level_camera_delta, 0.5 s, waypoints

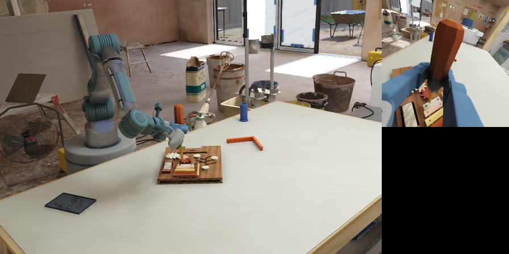R -53 528 1457, 64 35 68, 73 0 -68, 33. Base. Camera 713, -2 34 94, 100 5 0

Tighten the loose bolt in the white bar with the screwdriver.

R534504497500500500486
